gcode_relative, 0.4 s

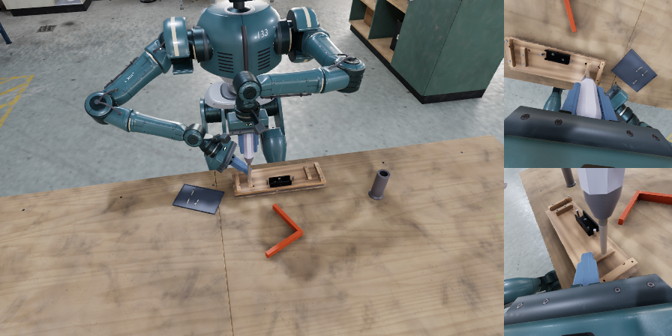R 378 -37 54, 32 75 -58, 92 -39 0, 0. L 414 -35 182, 0 0 -100, 0 -100 0, 29. Base. Camera 1138 -128 819, -70 10 -70, 16 99 -2

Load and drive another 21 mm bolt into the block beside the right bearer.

T1 G91 G1 X-0.1 Y0.1 Z2.9
T2 G91 G1 X1.8 Y3.5 Z15.3 A-1.0 B-0.3 C0.0 S0.3
